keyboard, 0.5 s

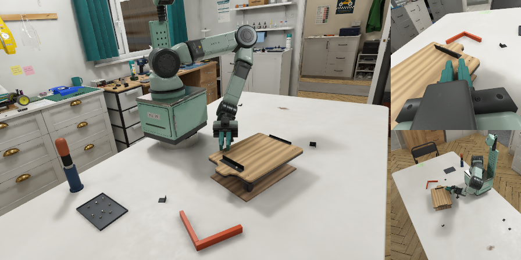R 72 409 751, -16 24 -96, -99 0 16, 13. Camera 517, -3 41 91, 100 8 0

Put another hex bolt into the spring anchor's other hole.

> f5
